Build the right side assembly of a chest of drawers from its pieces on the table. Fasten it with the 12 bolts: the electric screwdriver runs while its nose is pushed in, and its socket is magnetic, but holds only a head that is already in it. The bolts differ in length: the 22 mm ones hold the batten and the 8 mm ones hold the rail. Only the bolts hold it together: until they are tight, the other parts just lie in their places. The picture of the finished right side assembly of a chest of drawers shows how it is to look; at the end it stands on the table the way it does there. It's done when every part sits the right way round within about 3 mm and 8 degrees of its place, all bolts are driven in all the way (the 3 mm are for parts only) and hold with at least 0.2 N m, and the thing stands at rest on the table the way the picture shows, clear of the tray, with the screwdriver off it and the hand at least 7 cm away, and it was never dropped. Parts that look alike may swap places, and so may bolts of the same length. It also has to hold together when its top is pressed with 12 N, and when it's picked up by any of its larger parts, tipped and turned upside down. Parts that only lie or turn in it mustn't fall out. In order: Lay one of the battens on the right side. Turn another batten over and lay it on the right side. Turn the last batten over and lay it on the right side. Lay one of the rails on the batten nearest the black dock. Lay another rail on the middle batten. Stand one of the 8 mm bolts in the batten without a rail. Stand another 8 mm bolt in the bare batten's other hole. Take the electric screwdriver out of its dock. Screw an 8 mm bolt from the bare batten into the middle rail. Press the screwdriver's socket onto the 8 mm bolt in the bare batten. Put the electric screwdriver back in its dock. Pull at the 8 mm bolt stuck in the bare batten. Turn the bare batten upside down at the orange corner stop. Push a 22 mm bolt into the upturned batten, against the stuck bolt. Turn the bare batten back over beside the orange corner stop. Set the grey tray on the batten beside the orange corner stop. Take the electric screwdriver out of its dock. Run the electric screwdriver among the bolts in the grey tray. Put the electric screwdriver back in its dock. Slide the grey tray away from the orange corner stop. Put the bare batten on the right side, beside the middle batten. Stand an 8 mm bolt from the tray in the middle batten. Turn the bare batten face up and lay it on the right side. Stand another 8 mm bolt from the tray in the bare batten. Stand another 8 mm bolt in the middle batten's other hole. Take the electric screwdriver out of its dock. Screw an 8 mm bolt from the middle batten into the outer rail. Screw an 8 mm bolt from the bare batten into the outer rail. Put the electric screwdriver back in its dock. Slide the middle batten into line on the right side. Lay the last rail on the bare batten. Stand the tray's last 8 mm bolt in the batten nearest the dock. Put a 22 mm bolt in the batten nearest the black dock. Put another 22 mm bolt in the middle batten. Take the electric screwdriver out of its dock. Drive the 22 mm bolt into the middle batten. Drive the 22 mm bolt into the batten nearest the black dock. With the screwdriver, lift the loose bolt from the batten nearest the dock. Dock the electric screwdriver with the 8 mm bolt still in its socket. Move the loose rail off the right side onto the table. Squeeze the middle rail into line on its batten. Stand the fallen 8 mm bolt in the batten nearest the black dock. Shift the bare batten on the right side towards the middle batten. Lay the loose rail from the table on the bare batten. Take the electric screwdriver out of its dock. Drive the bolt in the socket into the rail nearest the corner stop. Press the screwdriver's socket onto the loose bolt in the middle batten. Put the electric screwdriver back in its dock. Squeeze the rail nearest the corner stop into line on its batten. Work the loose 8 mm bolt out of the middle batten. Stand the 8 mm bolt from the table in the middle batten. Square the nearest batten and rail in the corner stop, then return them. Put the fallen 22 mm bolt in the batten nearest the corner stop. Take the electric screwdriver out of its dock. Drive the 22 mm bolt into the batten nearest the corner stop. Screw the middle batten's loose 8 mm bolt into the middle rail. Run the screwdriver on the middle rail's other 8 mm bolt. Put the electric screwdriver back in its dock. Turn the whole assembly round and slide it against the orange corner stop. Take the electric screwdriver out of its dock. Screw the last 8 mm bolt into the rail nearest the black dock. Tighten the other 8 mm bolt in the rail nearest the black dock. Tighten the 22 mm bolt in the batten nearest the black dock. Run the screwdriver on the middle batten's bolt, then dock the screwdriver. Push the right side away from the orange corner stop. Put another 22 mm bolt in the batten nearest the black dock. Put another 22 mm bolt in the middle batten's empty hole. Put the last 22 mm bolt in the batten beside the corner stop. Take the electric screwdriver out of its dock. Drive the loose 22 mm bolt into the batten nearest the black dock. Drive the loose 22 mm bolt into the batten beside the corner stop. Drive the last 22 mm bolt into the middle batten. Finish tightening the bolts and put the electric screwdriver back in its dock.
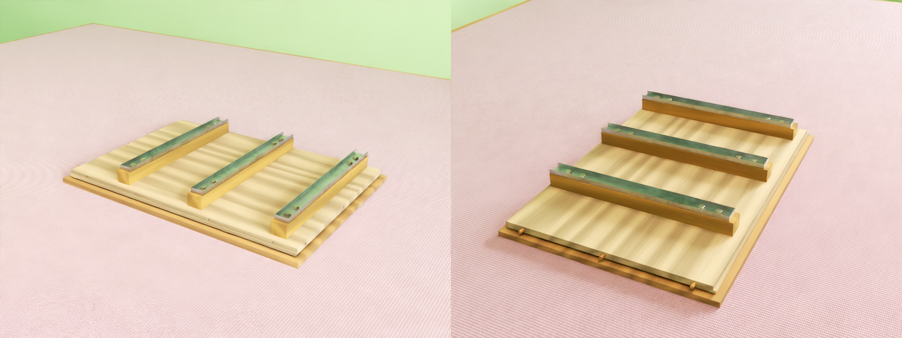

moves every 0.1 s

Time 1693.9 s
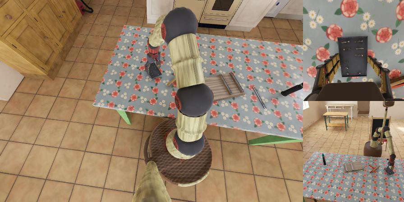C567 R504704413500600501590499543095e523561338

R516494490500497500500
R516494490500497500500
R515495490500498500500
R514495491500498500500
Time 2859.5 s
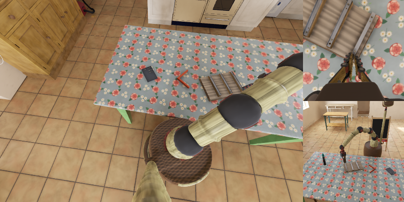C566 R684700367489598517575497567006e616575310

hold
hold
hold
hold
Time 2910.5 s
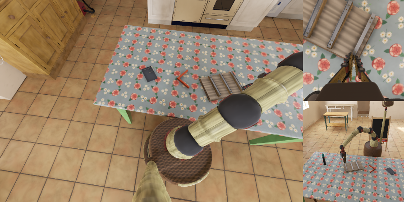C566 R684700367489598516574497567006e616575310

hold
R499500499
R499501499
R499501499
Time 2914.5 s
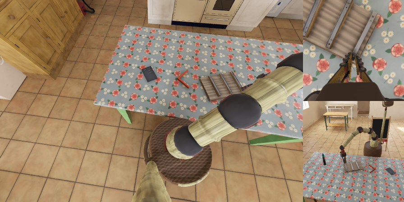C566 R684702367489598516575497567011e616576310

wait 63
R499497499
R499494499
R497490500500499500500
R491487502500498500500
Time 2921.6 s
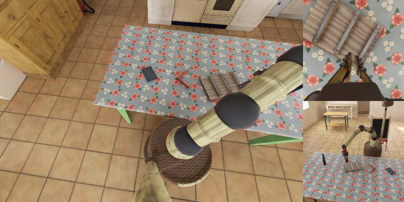C566 R672696371489598515569496572011e609568311

R449499514499491500500
R447499514499490499500
R446498514499490499500
R446498515499490499500
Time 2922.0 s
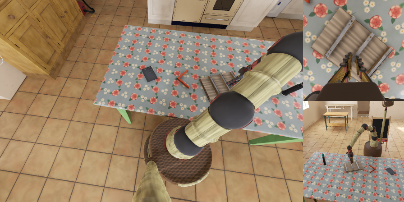C566 R650696377489599512558496581011e597561314

R447499516499490500500
R448499516499490500500
R448499514499490500500
R448499513499490499500
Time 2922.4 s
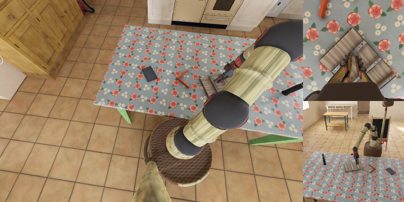C566 R628696384489599508546497589011e586557318

R448499513499490499500
R448498514500490499500
R448499515500491499500
R447500514499491500500
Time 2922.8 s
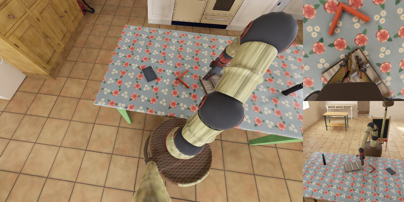C566 R606697390491599506533497595011e575554321

R446500514499490500500
R447499513500490499500
R448499513500490499500
R448498513500490499500
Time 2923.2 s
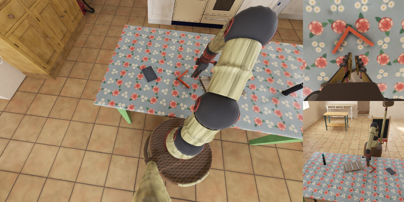C566 R586697395492600504520498598011e564553324

R448499514500490499500
R447499513500491500500
R446499513500491500500
R447499514500490499500
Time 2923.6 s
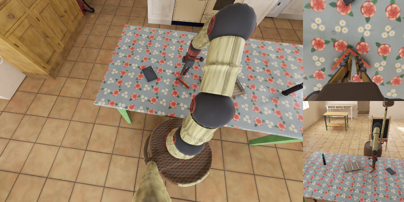C566 R564698401494600502506499600011e553554328

R447499515501490499500
R447499514501490499500
R448498514500490499500
R448498515500491500500
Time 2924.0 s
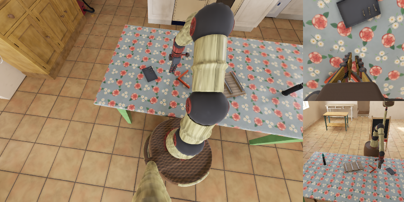C566 R541698407496600501491499600011e541556332

R448499515500491500500
R448500514501490499500
R447500514501490499500
R448499513501491499500
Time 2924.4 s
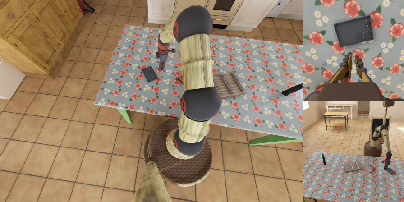C566 R516698414499600501475499597011e530560336

R453501512501491500500
R462505511501493500500
R473509508500495500500
R484511504500497500500
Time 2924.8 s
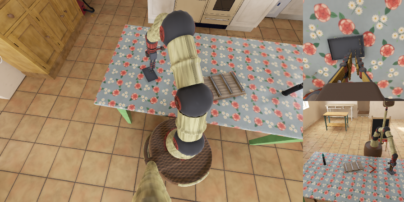C566 R500700419500600501466499594011e521565340

R492511501501498501500
R498508499
R501505498
hold
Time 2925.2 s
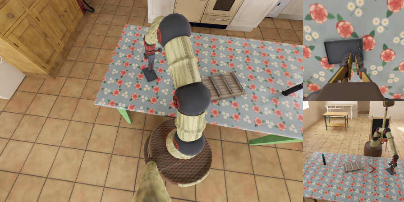C566 R497705419500600501463499593011e520568341

hold
hold
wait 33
R501499499
R501500500500501500500
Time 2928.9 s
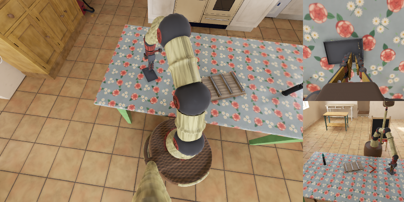C566 R497705419500600501463499593011e520568341

R501502500
R501504500500502500500
R502506499500503500500
R502506499500503500500
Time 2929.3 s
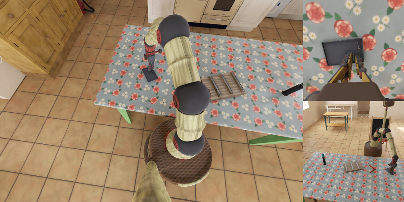C566 R497707420500600501466499594011e519569342

R501505500500502500500
R501504500
R501503499
R501501498
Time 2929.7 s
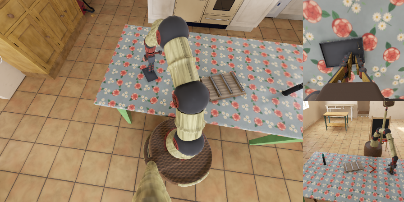C567 R497710420500600501468499595011e519571343

R500500498
hold
hold
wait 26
R501498499500500500489
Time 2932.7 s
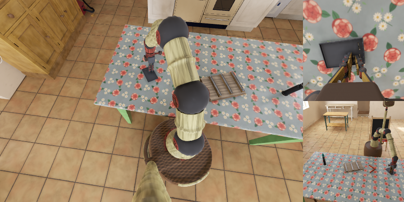C566 R497710419500600501468499595011e519571343

hold
hold
R501499500
hold
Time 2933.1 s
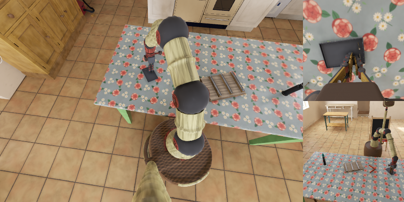C566 R497710420500600501468499595006e519571343

hold
hold
hold
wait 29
R501496499
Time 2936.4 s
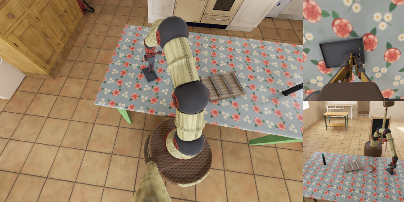C566 R497710420500600501468499595006e519571344

R500493499
R500486500
R500480499
R502474498
